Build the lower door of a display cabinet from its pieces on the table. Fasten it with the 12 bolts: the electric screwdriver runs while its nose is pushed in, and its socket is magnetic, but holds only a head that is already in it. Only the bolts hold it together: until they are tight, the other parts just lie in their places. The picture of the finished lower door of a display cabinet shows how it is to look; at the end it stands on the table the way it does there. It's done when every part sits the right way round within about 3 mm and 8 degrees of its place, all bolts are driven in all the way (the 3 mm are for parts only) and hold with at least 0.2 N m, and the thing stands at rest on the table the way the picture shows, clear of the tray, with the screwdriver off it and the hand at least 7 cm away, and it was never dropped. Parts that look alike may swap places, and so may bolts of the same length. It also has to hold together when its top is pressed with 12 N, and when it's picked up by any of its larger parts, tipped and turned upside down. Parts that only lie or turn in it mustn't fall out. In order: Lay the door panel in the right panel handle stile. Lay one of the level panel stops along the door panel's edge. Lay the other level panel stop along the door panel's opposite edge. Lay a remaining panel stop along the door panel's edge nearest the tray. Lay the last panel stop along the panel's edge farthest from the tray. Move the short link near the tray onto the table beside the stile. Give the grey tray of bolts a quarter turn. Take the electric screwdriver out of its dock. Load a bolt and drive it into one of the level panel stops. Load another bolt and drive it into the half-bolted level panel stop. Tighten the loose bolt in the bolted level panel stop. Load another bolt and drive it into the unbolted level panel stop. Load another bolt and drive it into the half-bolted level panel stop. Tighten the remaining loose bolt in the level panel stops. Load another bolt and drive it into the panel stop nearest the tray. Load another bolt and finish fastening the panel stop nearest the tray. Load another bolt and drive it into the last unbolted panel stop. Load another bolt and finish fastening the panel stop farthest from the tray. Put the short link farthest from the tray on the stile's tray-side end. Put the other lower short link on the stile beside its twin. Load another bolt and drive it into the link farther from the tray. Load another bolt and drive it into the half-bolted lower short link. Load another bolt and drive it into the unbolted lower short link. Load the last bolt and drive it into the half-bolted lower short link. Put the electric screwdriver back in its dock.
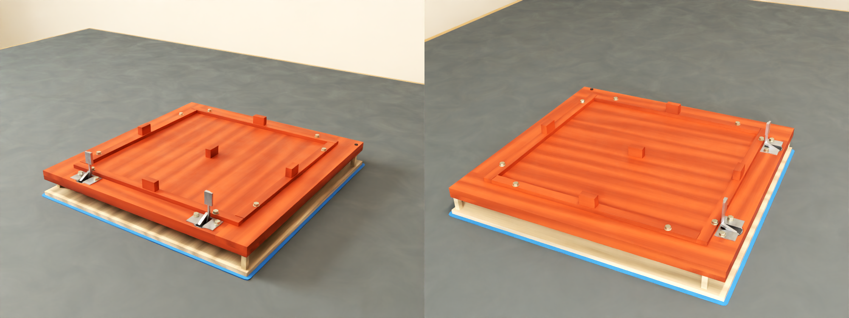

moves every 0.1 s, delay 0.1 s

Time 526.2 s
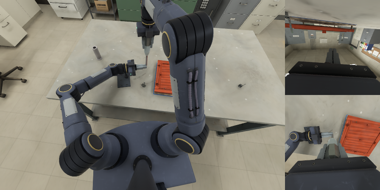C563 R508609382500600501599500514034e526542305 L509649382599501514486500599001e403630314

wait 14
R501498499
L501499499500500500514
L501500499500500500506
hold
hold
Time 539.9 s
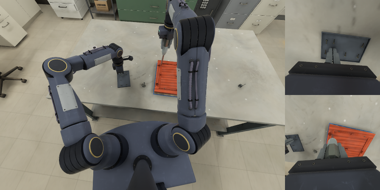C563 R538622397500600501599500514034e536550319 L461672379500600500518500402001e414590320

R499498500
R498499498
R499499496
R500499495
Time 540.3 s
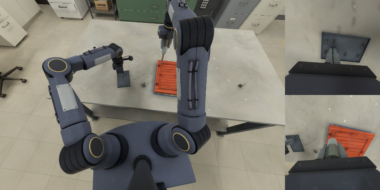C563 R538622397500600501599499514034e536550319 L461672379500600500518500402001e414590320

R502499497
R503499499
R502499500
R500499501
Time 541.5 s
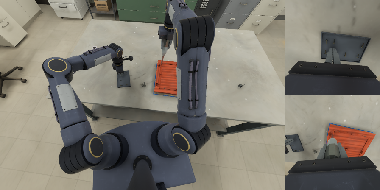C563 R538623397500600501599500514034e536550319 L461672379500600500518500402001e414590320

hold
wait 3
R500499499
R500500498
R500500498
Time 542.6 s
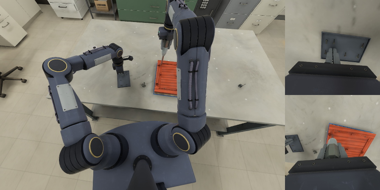C563 R538624397500600501599500514034e536550319 L461672379500600500518500402001e414590320

hold
hold
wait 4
R500499499 L501495499
R500500499 L501485499
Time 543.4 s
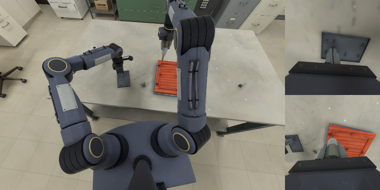C563 R538624396500600501599500514034e536550319 L461672379500600500518499402001e414589320

R500502499 L502476500501497499500e498492497
R500503498 L504472500501492497500
R500504499 L507478500500485493500
R500504500 L512487500499477489500
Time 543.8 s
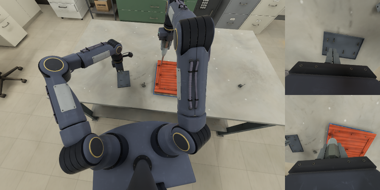C563 R538625397500600501599500514034e536550319 L462663379504600501526500403001e413585318

L516495501499472487500
R501503499 L517497501498471487500
R501503498 L516497500496471486500e491507497
R501503497 L517497500494472485500
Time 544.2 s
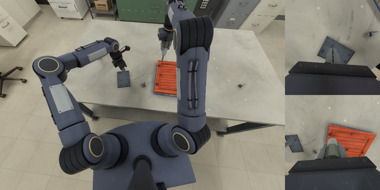C563 R538625397500600501599500514034e536550319 L470660379524597504566486426001e409586317

R500503498 L517497500493472485500
R499503498 L517496500492472485500
R499503499 L517496500490472485500
R500503500 L516496500489473485500e492510499
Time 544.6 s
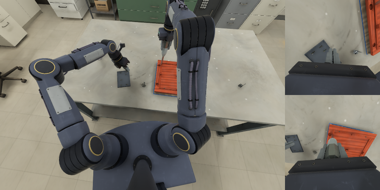C563 R538625397501600501599499514034e536550319 L477659380543590506584462462001e406587315

L517495500487474484500
R501504499 L516495500486475484500
L516495500485476484500
L516496500484476484500
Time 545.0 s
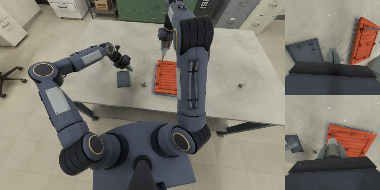C563 R538625397500600501599500514034e536550320 L484657380558581508581441500001e403591315

L517496500483477484500
L517495500481478484500
R500503499 L516494501480480484500
L515494501480481483500e495519501
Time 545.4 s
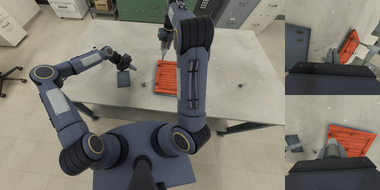C563 R538625397500600501599500514034e536550320 L491655381573567510558430542001e401596315

R500504499 L515495500479482483500
L515495499478483483500
L515495500477485483500
L515494500476486483500
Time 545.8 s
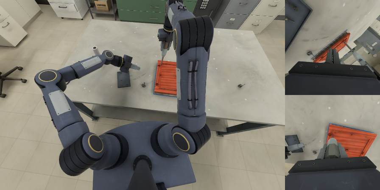C563 R538626397500600501599499514034e536551320 L497654381585551512526440575001e400604315

L515494501475487483500
L515494501475488483500e501524502
R500504499 L514495500475490483500
L513495499476492484500
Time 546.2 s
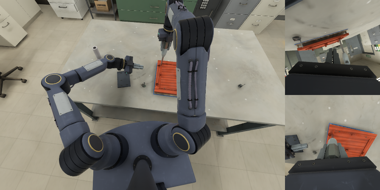C563 R538625397500600501599499514034e536551320 L504650382594530513495475597001e400612316

L512495500480494487500
L509496500486496491500
L505497500492498494500
L502499499496499497500
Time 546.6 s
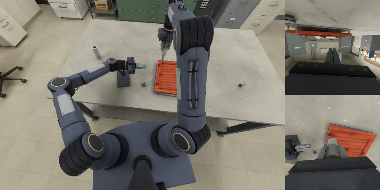C563 R538625397500600501599499514034e536551320 L508649382597520513487498599001e401617316

L500500499
hold
hold
hold
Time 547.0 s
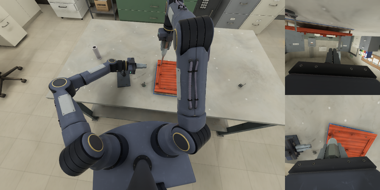C563 R538625397501600501599499515034e536550319 L508649382597518514486501599001e401618316

R501503499
hold
R501502499
R501500499
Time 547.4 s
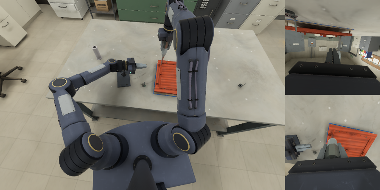C563 R538625397500600501599500514034e536551320 L508649382597518514486501599001e401618316

R501499499
R500499499
R500499499
hold
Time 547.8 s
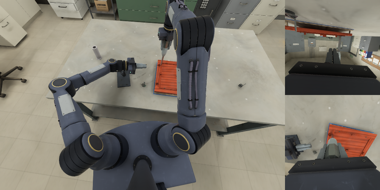C563 R538625397500600500599500514034e536550319 L508649382597518514486501599001e401618316

hold
hold
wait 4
R501497499
R501489499
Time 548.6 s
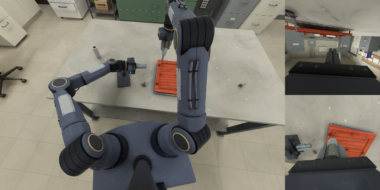C563 R538624397500600500599500514034e536550319 L508649382597518514486501599001e401618316

R500478498
R500466498e498495498
R499462498
R495460497
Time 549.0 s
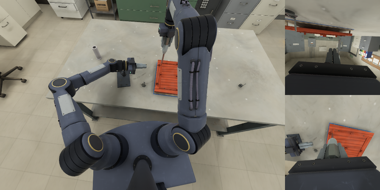C563 R538613396500600501599500514034e536549317 L508649382597518514486501599001e401618316

R488465493
R475473488
R465484484
R459490481 L500499499
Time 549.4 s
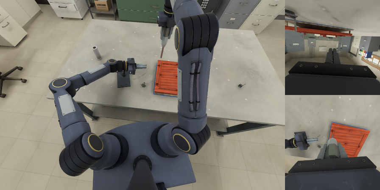C563 R530603393500600501599500514034e533546313 L508650382597518513486501599001e401618316

R456493479
R458494480
R464495482
R474496487
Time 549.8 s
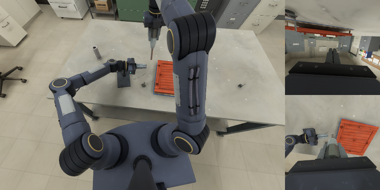C563 R512600385500600501599500514034e527543307 L508650382597518513486501599001e402618316

R484497492
R493498496
hold
hold
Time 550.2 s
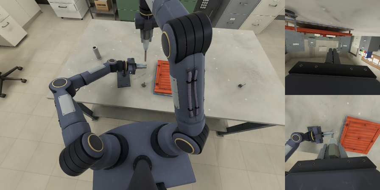C563 R506600382500600500599500514034e526542306 L508650382597518514486501599001e402618316

hold
hold
hold
R500498498
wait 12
R501499499
R503505498
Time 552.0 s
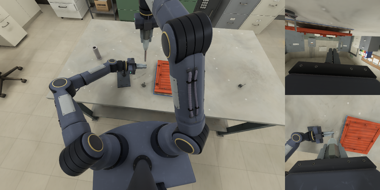C563 R506600382500600501599500514034e526542306 L508650382597518514486501599001e402618316

R506514497
R506517497e497500499
R504515497
R501510497
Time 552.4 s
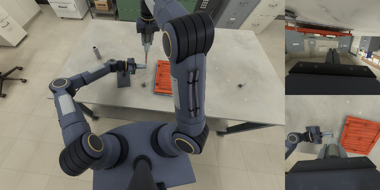C563 R508606382500600501599500514034e525542305 L508650382597518514486501599001e401618316

R501504497 L500499499
R501501499
R502500500
R501500501
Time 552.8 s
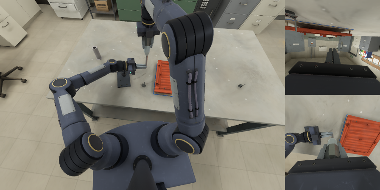C563 R508609381500600501599500514034e525542305 L508650382597519514486501599001e402618316

R499500500
R499501499
R500503498
R501503498 L501498499
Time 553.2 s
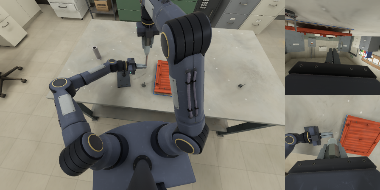C563 R508609382500600501599500514034e525542305 L508650382597519514486501599001e402618316

R501504498
L501497499501500497500
R500502499 L501497499501500493500
R500502499 L501497499501500491500
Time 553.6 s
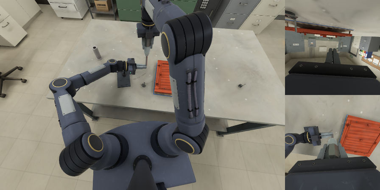C563 R508610381500600501599500514034e525542305 L508650382598517514486500599001e402621316

L501497499501500491500
L501496499502500491500
L501497499502500492500
R500502499 L501497499501500494500e503517497
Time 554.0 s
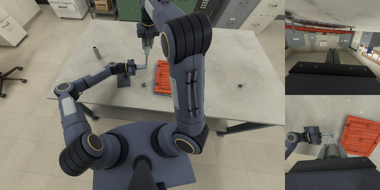C563 R508610382500600501599500514034e525542305 L509650382599504514486500599002e402629314

L501497499
R500501499
R501499498
R501498498
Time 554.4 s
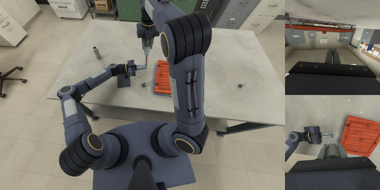C563 R508610381500600501599500514034e525542305 L509650382599501513487500599002e403632314

R501498499
R500498499
hold
hold
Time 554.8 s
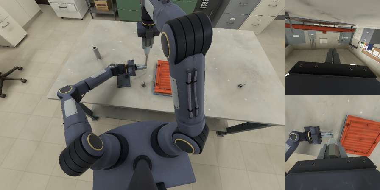C563 R508610381500600501599500514034e525542305 L509649382599501514486500599001e402632314

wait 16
R501498499 L500499499500500500515
L500499499500500500506
hold
hold
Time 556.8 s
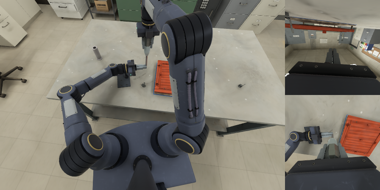C563 R508610382500600501599500514034e525542305 L509650382599501513487500599001e402632314

hold
hold
L501500499500500500497
hold
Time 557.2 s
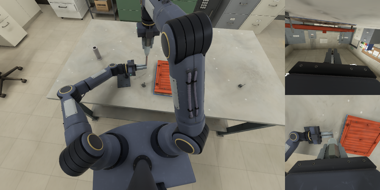C563 R508610382500600501599500514034e525542305 L509649382599501513487500599006e402632314

hold
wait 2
R500496498
R500494498
R501489498
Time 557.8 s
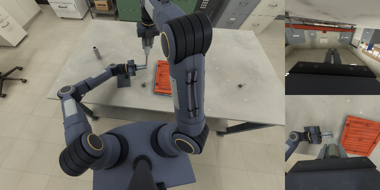C563 R508609381501600501599499514034e525542305 L509649382599500513487500599006e403632314

R502486499
R506488500
R510491500
R512494500
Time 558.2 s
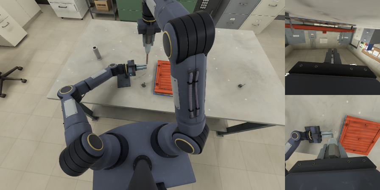C563 R511605382500600501599500514034e527541304 L509650382599501513487500599006e403632314

R511497500
R507498500
hold
hold
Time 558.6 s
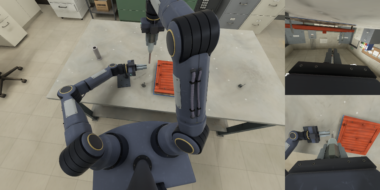C563 R513604382500600501599500514034e528541305 L509650382599501513487500599006e403632314

hold
hold
L500499499
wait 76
R499499498
R493501498
R488503497
R489503497
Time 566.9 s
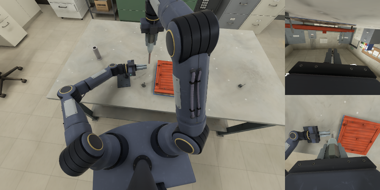C563 R511605382500600501599500514034e527541305 L509650382599501513487500599006e402632314

R492504497
R496505498
R499505499
R500503499
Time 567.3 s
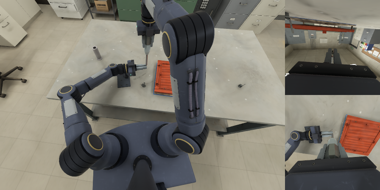C563 R508608381500600501599500514034e526542305 L509650382599501513487500599006e403632314

hold
R500500498
hold
R501499499
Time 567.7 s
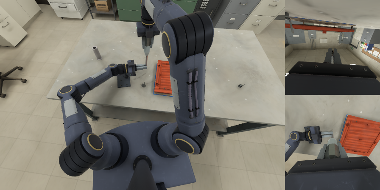C563 R508609381500600500599500514034e526542305 L509650382599501513487500599006e402632314

hold
R501499500
R500499500
R500499499
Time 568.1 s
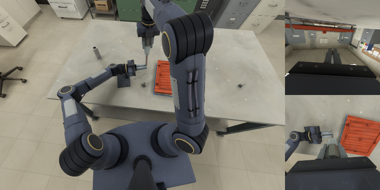C563 R508609382500600501599500514034e526542305 L509650382599501513487500599006e402632314

hold
hold
hold
R500499499
hold
